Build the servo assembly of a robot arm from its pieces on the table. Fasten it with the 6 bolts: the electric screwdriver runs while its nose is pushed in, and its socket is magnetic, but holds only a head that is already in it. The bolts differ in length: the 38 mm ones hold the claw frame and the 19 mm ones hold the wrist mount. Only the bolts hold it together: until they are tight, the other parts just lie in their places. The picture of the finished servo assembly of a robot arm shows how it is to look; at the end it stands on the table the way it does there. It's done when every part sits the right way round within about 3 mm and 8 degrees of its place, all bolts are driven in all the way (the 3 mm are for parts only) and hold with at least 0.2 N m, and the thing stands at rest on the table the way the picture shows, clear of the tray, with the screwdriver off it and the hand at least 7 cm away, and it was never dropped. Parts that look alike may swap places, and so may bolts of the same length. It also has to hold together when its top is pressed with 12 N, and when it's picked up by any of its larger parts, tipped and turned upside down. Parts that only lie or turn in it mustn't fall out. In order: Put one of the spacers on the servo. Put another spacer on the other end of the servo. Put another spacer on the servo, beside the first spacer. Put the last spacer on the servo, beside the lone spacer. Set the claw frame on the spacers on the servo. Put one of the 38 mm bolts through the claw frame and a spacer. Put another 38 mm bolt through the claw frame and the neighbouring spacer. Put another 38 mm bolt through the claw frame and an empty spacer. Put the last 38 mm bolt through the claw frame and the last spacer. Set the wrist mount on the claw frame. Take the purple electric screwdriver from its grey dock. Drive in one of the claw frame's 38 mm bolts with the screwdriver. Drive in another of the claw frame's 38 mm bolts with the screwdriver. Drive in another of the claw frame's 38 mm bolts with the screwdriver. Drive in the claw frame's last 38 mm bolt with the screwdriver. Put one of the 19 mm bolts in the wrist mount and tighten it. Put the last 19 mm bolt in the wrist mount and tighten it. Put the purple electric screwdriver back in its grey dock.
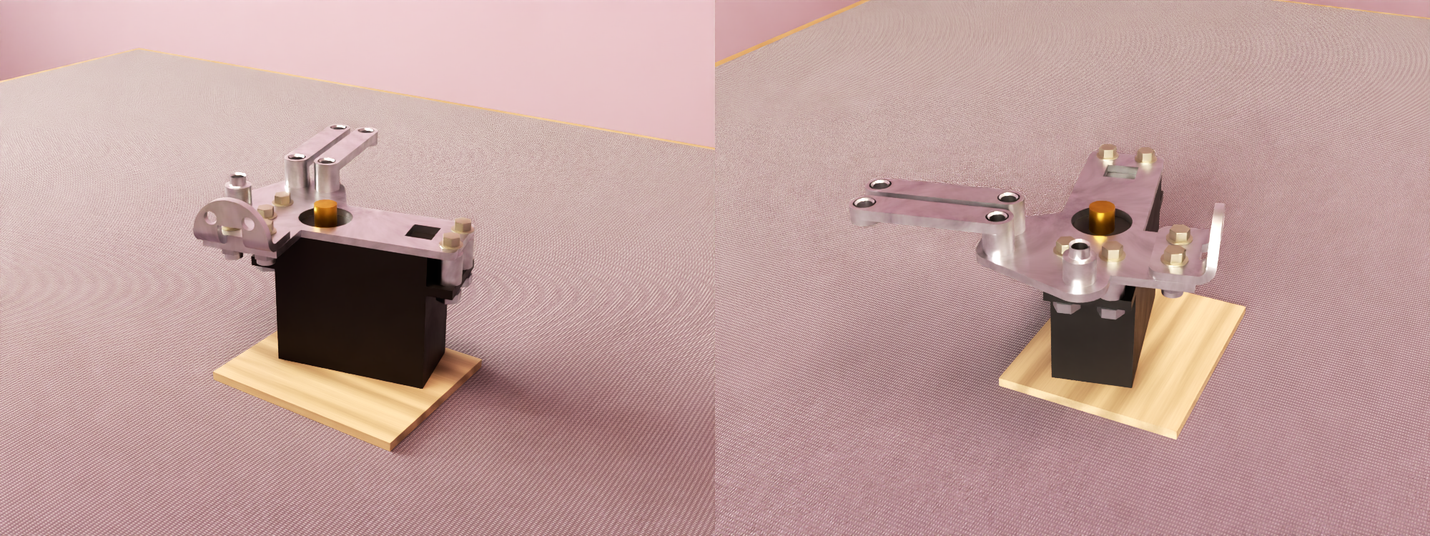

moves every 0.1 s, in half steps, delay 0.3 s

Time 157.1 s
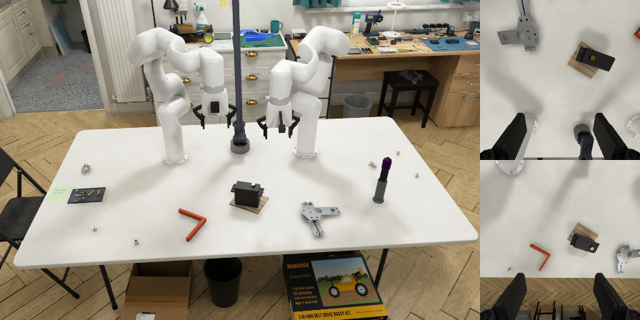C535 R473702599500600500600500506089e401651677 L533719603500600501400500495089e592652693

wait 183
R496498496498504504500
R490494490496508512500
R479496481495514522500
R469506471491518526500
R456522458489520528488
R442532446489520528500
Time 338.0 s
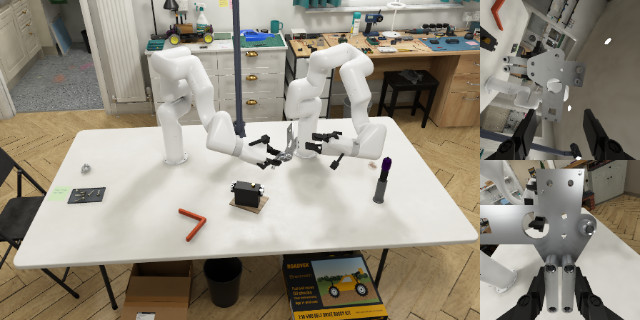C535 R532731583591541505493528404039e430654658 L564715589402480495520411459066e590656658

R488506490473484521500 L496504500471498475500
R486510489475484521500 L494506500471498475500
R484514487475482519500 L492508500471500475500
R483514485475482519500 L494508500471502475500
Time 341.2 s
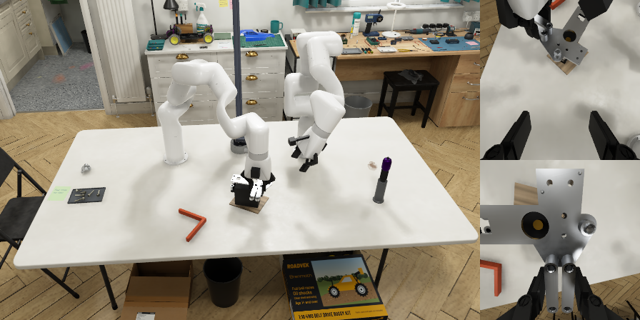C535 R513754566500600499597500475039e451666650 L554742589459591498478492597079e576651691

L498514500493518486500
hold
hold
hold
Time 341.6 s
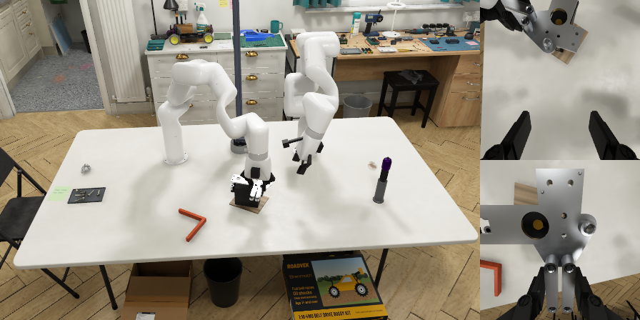C535 R513755566500600499597500475039e451666649 L554746589471596499494500600079e575651690

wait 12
R500500500
R500508500
R498520500500500500500
R496528500e510506504
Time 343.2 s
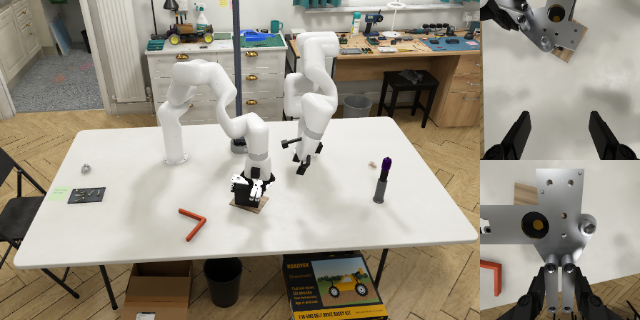C535 R513755566500600499597500475039e451666649 L553746589471596498495500600079e575651690

R498526498498500500500
R500514500
hold
R502498500
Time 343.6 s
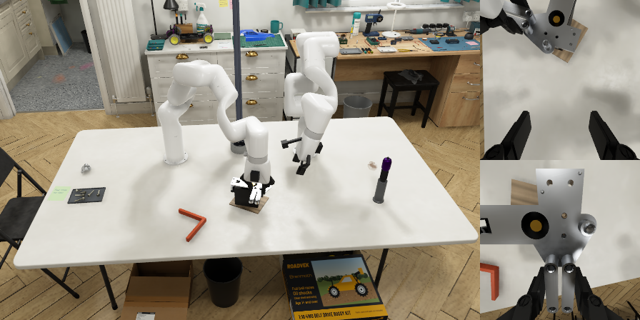C535 R512760566500600498597500475039e452667650 L553746589471596498495500600079e575651690

hold
hold
hold
hold
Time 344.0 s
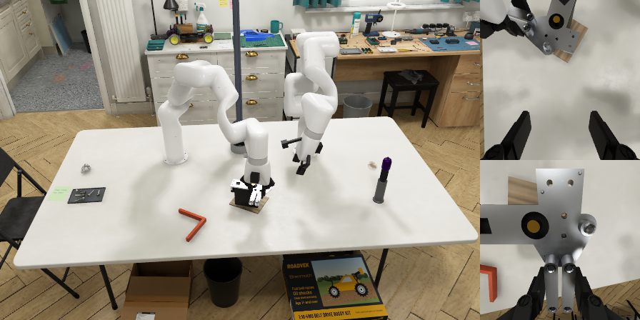C535 R512761566500600498597500475039e453667650 L553746589471596498495500600079e575651690

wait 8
R498500500502500498500
R498502500
R498504500
R502504502
hold
R500504500
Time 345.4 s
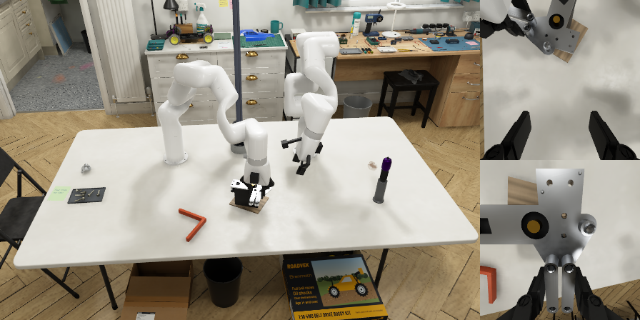C535 R512761566501600498597499475039e452667650 L553746589471596498495500600079e575651690

R500500500
hold
hold
hold
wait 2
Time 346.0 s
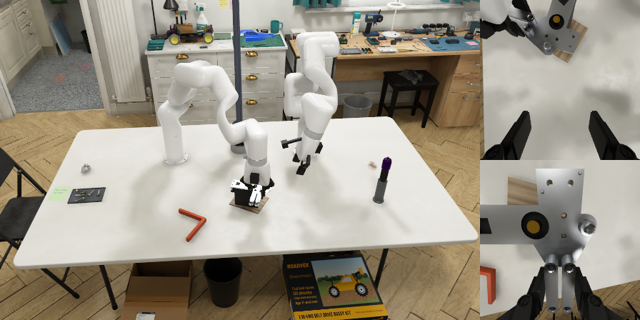C535 R512761566501600499597499475039e452667649 L553746589471596498495500600079e575651690

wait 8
R500500500500500500514
R500500500500500500513
hold
hold
hold
hold
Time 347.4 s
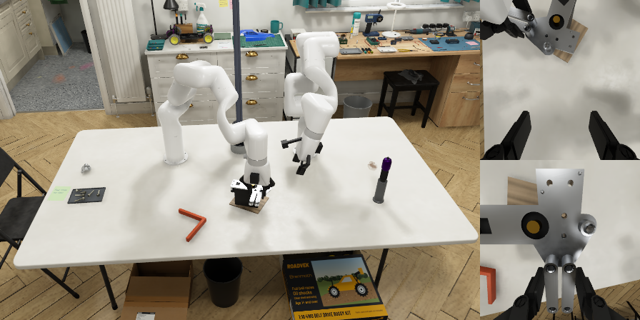C535 R512761566501600499597499475053e452667649 L553746589471596498495500600079e575651690

R500496500
R500488502
R502476502
R502466502
R500460500
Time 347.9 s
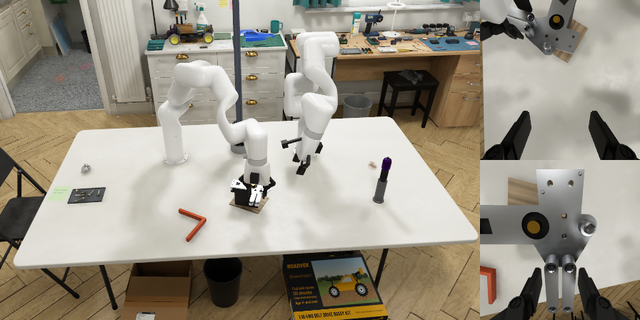C535 R512760566501600499597499475052e452666650 L553746589471596498495500600079e575651690

R500460500
R500468500
R500482500
hold
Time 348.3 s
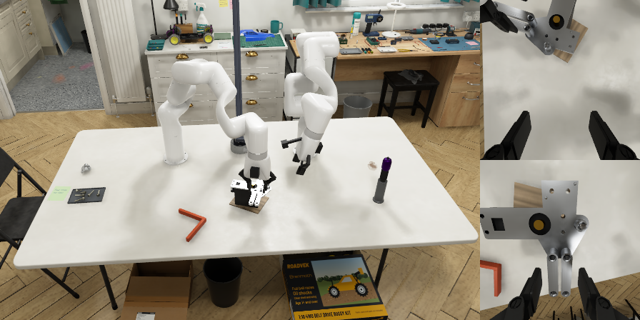C535 R512751567501600498597499475052e450665651 L553746589471596498495500600079e575651690

hold
hold
hold
hold
hold
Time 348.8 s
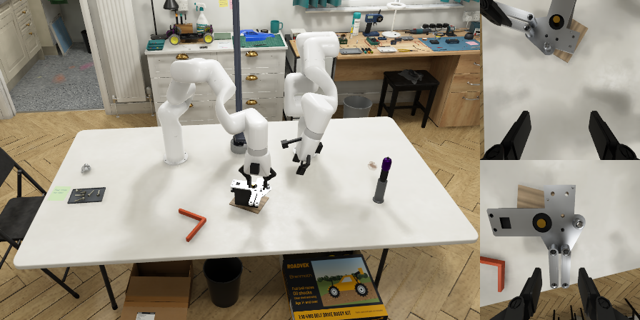C535 R512750566501600499597499475052e449664651 L553746589471596498495500600079e575651690

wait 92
R494496502500506500500
R484488505498516498500
R472482503496526496500
R458486504496532496500
R442494506496536496505
R428498509496536496500
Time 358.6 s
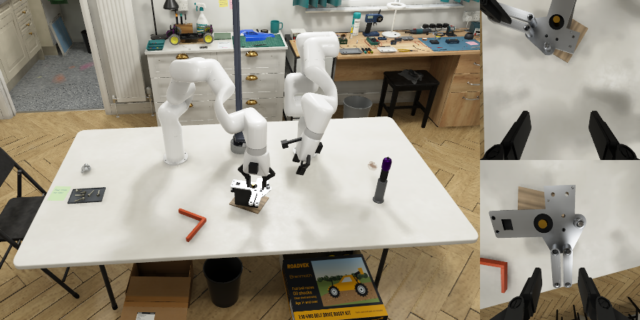C535 R509748567502600497593497465052e446662653 L553746589471596498495500600079e575651690

R416498515496536494504
R407502519498536494500
R403502522498536494500
R403502522498532494500
